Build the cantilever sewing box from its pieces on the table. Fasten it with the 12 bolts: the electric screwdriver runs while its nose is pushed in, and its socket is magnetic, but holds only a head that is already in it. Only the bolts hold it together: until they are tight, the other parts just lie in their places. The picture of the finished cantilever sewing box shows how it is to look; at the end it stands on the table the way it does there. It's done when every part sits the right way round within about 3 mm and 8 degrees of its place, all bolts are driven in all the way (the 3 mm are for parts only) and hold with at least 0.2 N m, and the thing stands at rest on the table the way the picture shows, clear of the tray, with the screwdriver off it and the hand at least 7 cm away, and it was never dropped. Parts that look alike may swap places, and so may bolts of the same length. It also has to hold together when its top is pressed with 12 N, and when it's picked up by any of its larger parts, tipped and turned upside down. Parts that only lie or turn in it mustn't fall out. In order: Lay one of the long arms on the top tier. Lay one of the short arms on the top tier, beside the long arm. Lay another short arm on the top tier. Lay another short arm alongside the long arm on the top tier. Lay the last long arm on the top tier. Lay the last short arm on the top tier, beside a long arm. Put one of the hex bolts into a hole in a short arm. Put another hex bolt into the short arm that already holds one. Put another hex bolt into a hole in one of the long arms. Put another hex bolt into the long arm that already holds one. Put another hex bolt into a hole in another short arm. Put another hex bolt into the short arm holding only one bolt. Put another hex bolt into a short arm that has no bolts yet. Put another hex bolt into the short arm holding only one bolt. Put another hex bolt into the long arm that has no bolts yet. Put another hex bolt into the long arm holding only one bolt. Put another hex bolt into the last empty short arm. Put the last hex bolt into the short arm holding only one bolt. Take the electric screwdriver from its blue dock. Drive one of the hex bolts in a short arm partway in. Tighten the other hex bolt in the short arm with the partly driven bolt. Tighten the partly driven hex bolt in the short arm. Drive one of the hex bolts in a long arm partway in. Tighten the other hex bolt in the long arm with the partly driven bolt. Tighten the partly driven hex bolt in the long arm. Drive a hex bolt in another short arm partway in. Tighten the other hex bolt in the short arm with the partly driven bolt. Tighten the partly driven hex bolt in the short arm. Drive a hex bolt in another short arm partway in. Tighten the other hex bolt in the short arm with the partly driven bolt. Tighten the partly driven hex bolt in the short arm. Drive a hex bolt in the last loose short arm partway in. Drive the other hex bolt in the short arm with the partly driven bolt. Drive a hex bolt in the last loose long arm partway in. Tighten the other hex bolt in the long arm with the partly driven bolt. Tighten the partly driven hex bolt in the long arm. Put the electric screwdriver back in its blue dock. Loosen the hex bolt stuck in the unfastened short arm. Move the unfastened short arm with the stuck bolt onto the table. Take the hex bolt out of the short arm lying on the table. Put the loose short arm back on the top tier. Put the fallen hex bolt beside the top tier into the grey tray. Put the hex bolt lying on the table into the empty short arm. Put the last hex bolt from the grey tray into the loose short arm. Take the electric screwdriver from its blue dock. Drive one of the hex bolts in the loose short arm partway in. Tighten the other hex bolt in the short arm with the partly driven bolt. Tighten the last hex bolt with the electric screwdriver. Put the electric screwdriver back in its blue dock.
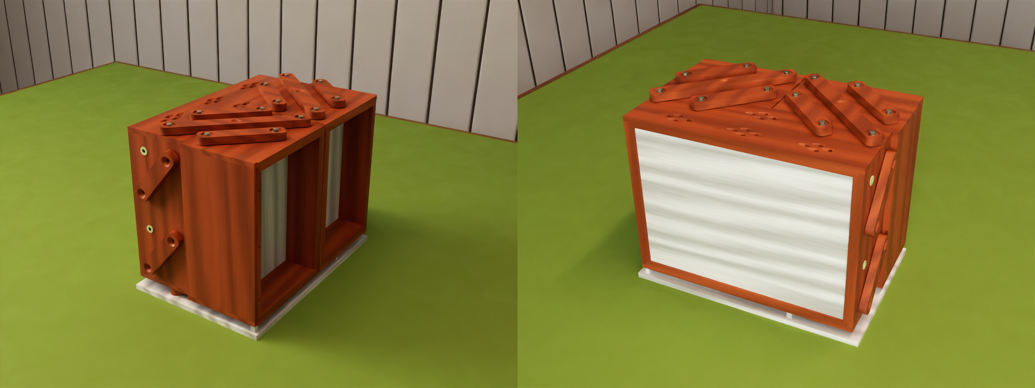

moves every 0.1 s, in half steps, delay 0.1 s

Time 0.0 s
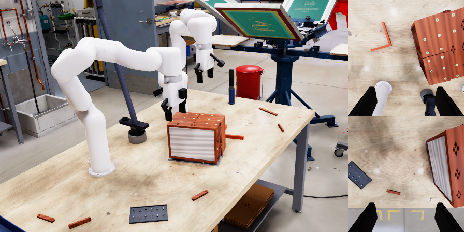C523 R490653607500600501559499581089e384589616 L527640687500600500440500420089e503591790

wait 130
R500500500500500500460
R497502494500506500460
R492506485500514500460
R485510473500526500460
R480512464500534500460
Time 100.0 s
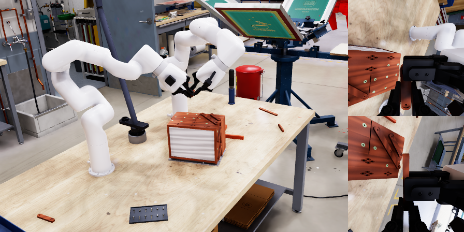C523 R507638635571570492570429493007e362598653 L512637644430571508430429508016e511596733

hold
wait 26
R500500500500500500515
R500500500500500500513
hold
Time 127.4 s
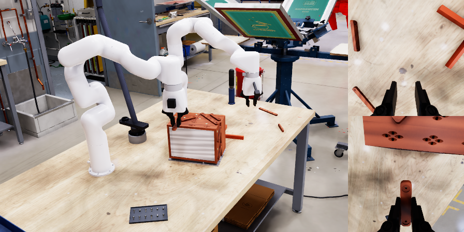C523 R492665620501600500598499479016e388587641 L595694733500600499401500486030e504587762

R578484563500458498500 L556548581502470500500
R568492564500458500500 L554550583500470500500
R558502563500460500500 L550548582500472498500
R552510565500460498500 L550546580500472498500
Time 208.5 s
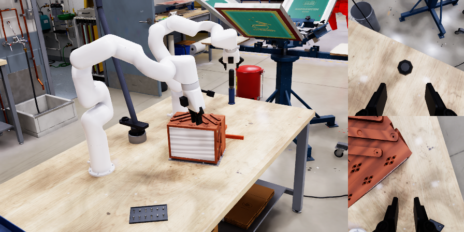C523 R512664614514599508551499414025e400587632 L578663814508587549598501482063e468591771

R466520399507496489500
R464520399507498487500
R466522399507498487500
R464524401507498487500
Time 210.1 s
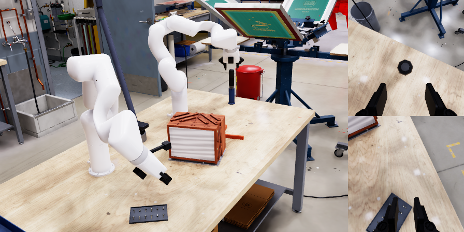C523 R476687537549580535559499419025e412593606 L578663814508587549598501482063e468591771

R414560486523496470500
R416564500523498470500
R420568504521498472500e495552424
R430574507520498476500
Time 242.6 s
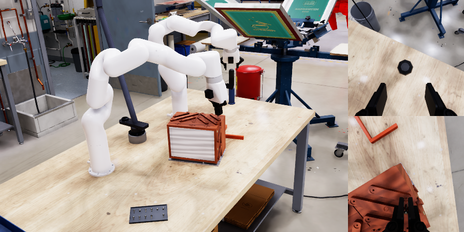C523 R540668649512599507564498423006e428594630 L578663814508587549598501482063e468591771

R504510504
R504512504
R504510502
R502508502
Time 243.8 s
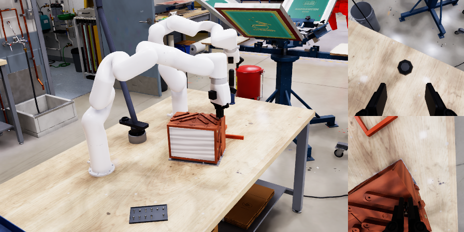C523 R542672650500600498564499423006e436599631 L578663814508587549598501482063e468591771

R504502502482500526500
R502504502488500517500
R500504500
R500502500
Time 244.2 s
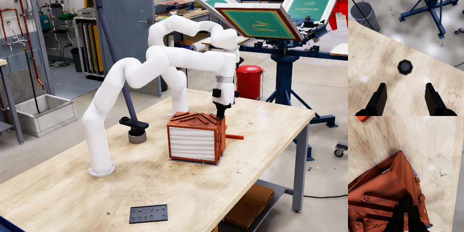C523 R542673650485598488564500423006e447608635 L578663814508587549598501482063e468591771

hold
R500502500
hold
hold
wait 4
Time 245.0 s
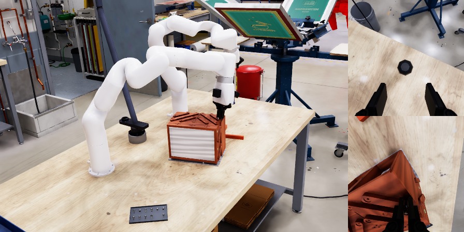C523 R542673651486598488564500423006e448608635 L578663814508587549598501482063e468591771

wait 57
R500500500498500500507
hold
R500500502500500500515
R500500500500500500508
hold
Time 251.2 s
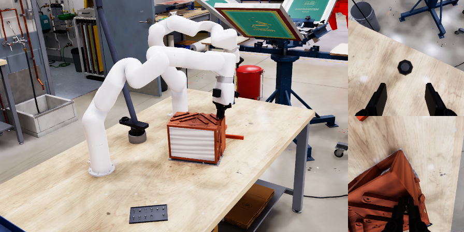C523 R542673651486598488564500423012e448608635 L578663814508587549598501482063e468591771

hold
hold
hold
R500498500
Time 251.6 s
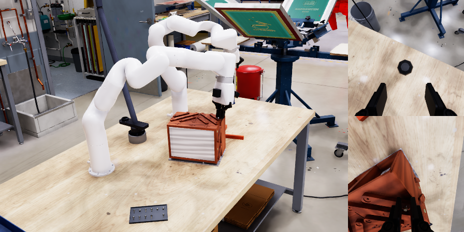C523 R542673651486598488564500423014e448608635 L578663814508587549598501482063e468591771

R500492500
R500482498
R500472498502500500500
R491462485504496498500
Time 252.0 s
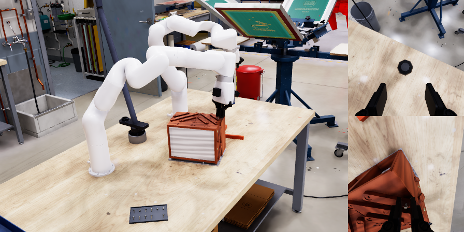C523 R542672651486598488564500423014e448608635 L578663814508587549598501482063e468591771

R472456458509490489500
R453458432514484483512
R444470419520480480500
R438490416524478480500
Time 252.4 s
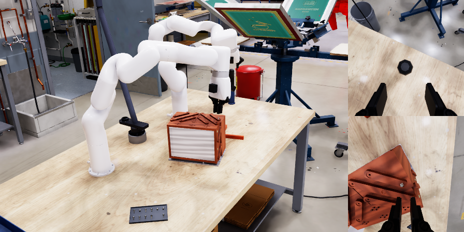C523 R538663643493599492569499428014e437599631 L578663814508587549598501482063e468591771

R439502409524478480500
R437516408524478480500
R437528414524478482500
R439534413526480481500
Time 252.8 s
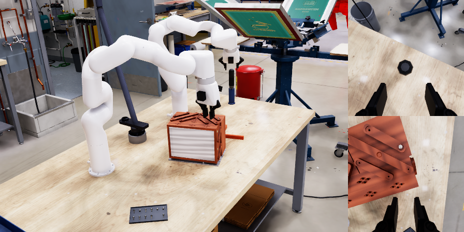C523 R525663626506599508580500440026e415589628 L578663814508587549598501482063e468591771

R442538417527480483500
R442542417525480486500
R444542419525478486500
R442546415527478487500
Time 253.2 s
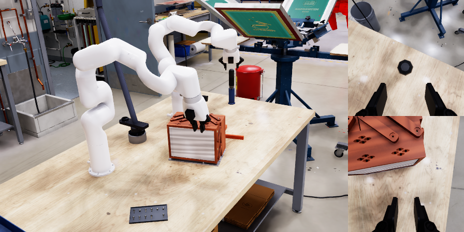C523 R513671609516595527588499452026e406587628 L578663814508587549598501482063e468591771

R442548419527480489500
R440548421527480489500
R444546423525480492500
R442550419527480491500
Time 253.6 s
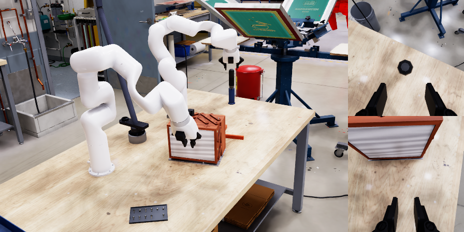C523 R502680593518587547594499465026e409588622 L578663814508587549598501482063e468591771

R444548421527480493500
R442552419527480493500
R444552423526480496500
R442554423526480496500
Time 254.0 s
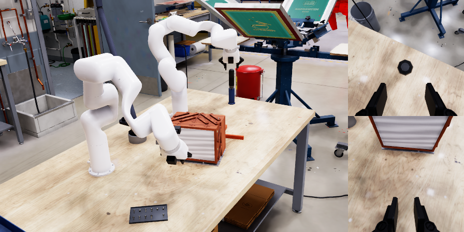C523 R490690576515575564598499479026e418594608 L578663814508587549598501482063e468591771

R443556425528480497500
R442558421528480497500
R445562425528480499500e531604403
R449562429526482500500
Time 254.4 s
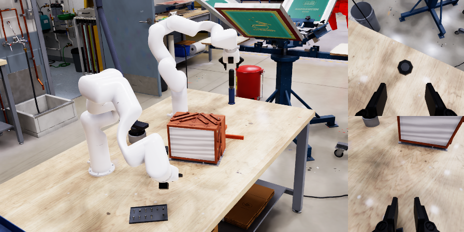C523 R478701561507562579600499492026e426608588 L578663814508587550598501482063e468591771

R452566440522484502500
R463560453518486502500
R481550474
R495532490
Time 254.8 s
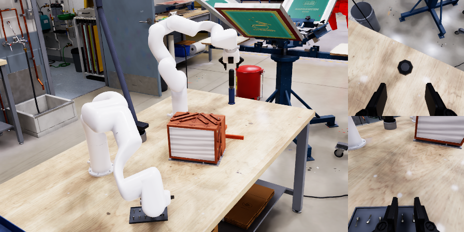C523 R468714548497548587600500504026e429631572 L578663814508586550598501482063e468591771

hold
R500504500500500500500
hold
R500500500
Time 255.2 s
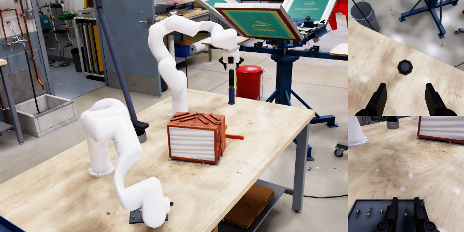C523 R468718547496547588600500505026e429636570 L578663814508587549598501482063e468591771

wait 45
R500502500500498500484
R500504500500496500500
R500508500500496500500
R500510500500494500500
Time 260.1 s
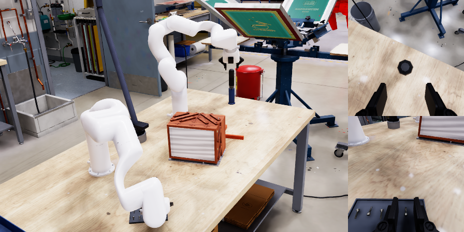C523 R468718547495547588600500506022e429637570 L578663814508587549598501482063e468591771

R500510500
R502510502500496500500
R500510498
R500510500500498500500
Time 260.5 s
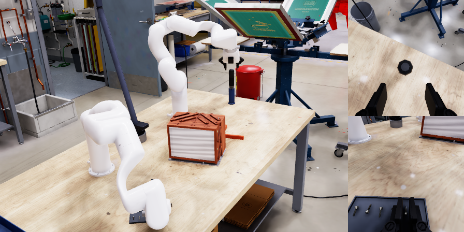C523 R468720547492547588600500509010e430639569 L578663814508587549598501482063e468591771

R500510500
hold
R500504500
R500504500
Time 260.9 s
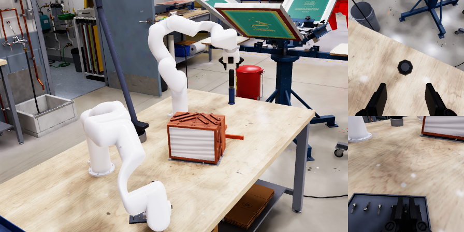C523 R468722547491547588599500510010e430640569 L578663814508587549598501482063e468591771

R500504500500500500495
R500500500500500500495
R500500500500500500495
hold
hold
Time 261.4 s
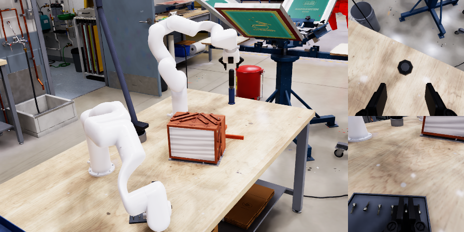C523 R468722547491547588599499510007e430640569 L578663814508587549598501482063e468591771

hold
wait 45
R500496500
R500490500
R502480502
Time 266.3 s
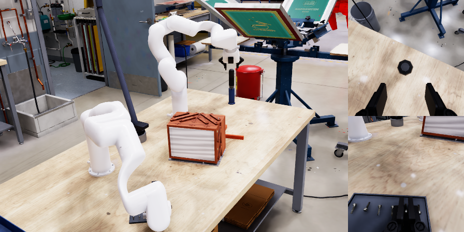C523 R468722547491547588599500510006e430640569 L578663814508587549598501482063e468591771

R505472508498500500500
R512460525494500499500
R527448550488500499500
R539440569484500498500
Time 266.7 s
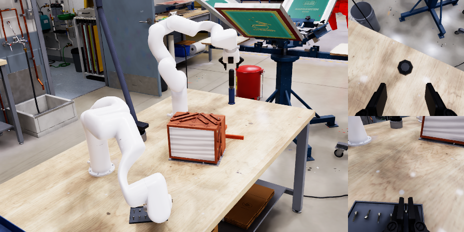C523 R469715550492549587600499510006e430634571 L578663814508587549598501482063e468591771

R544436578482500498500
R544438578482500498500 L500500500
R548438582480500498500
R550440586480500498500
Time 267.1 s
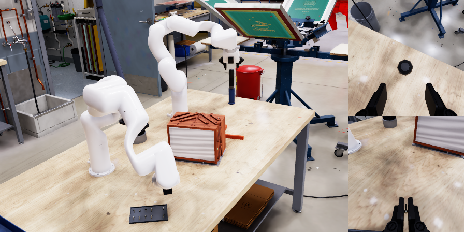C523 R478703566493560580599499510006e429613585 L578663814508587549598501482063e468591771

R546442582480500498500
R548442584480500498500
R546444584480500498500
R547442588480500498500
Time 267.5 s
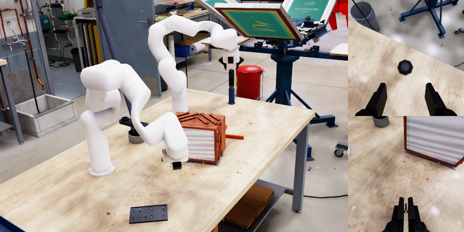C523 R488691583493570571600500510006e424599601 L578663814508587549598501482063e468591771

R547442588480500498500
R549444588482500498500
R548446586482500498500
R549446588480500498500
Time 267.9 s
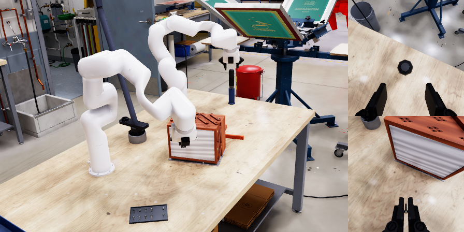C523 R498680601494580560599499510006e418592615 L578663814508587549598501482063e468591771

R549448588480498498500
R548450586480500496500
R551452590480500496500
R553452591478500496500
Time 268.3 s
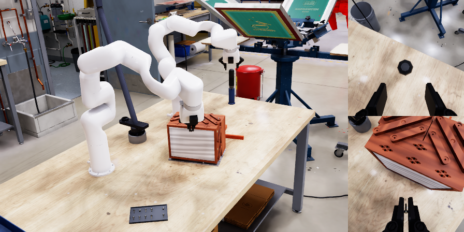C523 R508669619496588548599499510006e413589623 L578663814508587549598501482063e468591771

R551460588480500498500
R551462592480500498500
R552468598478500498500
R551482596478500498500
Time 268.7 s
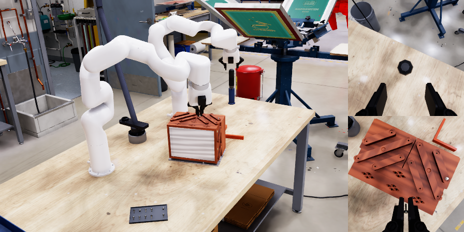C523 R518661638497594535599500511006e414589627 L578663814508587549598501482063e468591771

R555494595478500496500
R551512594478500498500
R551520590480500496500
R541528568484500498500
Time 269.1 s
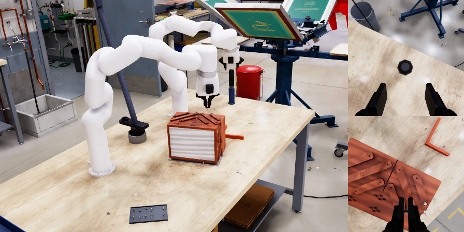C523 R529660657498598519599500511006e423592629 L578663814508587549598501482063e468591771

R524534538
R509528513496500498500
hold
L500500500
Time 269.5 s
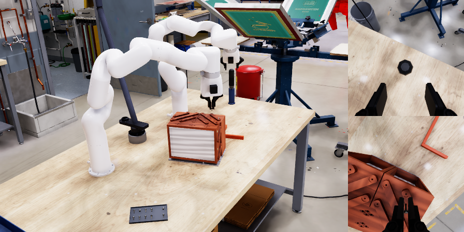C523 R533666664499599513599499511006e430595631 L578663814508587549598501482063e468591771

hold
hold
hold
hold
hold
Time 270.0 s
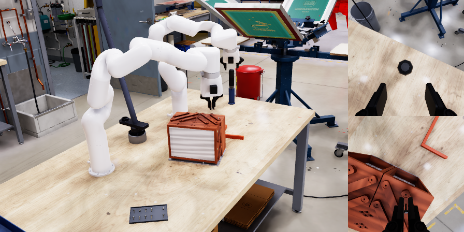C523 R533666664499599514599499511006e430595631 L578663814508587549598501482063e468591771

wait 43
R500502500
R500506502
R498510502
R498510504
R498510504
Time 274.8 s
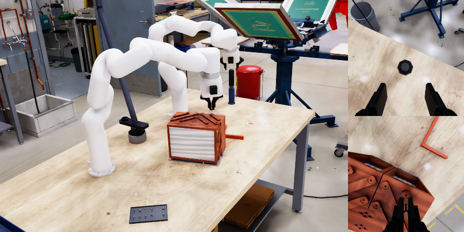C523 R533667664499599513599499511006e430595631 L578663814508587549598501482063e468591771

R501510506
R499512506
R499510506
R498510504
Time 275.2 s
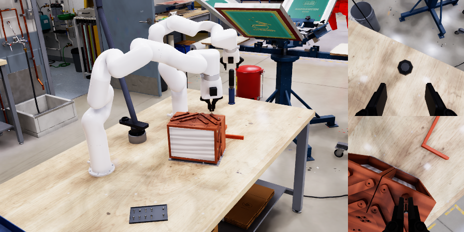C523 R533669665499599514599499511006e430595631 L578663814508587549598501482063e468591771

R500510502
R502508500
R502506498
R500504498
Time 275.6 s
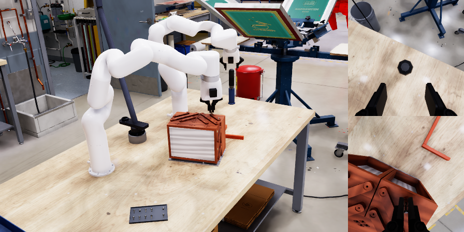C523 R533671666499599514599499511006e430595631 L578663814508587549598501482063e468591771

R500504498492500499500
R498504502480500498500
R498504504472500497500
R498504504470500497500
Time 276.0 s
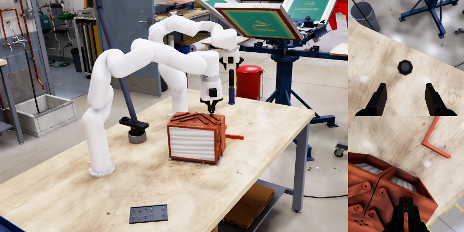C523 R533672666500600507599499511006e431595632 L578663814508587549598501482063e468591771

R498506504469500495500
R498506504469500495500
R500506502478500498500
R500500500502500500500
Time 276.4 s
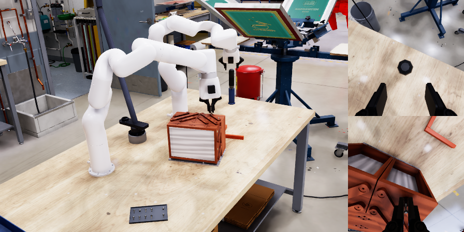C523 R533672667504599486599498511006e432596636 L578663814508587549598501482063e468591771

hold
hold
L500500500
hold
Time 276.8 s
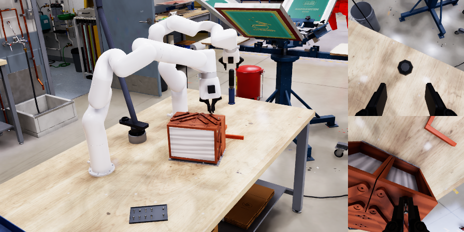C523 R533672667504599487599498511006e432596636 L578663814508587549598501482063e468591771

hold
hold
R500498500
R500494498
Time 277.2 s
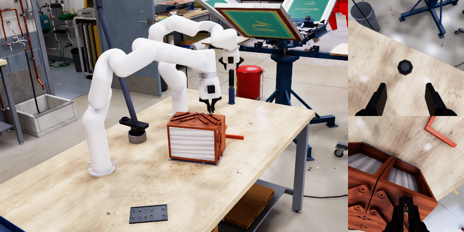C523 R533672667504599487599498511006e432596636 L578663814508587549598501482063e468591771

R500488498
R502486498504500500500
R500488496508500501500
R499488492518500502500
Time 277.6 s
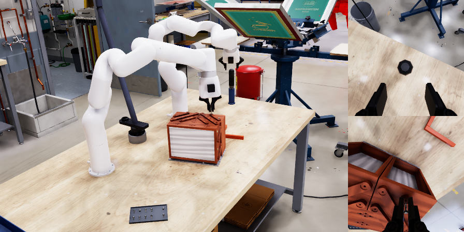C523 R533670667504599488599498511006e431596636 L578663814508587549598501482063e468591771

R495486492529500505500
R497486488535500507500
R495488490533500505500
R497488494526500503500
